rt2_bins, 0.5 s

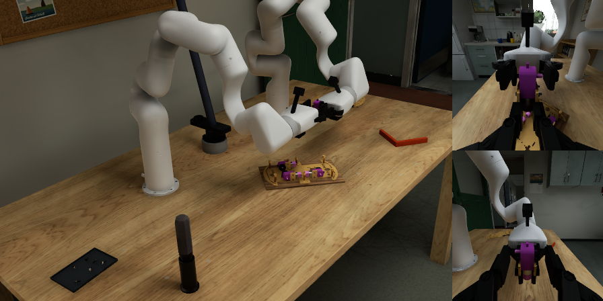R 412 71 241, -1 99 11, 100 1 0, 56. L 411 109 202, 1 -100 -9, -100 -1 0, 14. Camera 1227 -1187 815, -63 64 -44, 73 68 -6

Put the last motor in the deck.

0 128 128 128 128 128 128 254 128 128 128 128 128 128 254
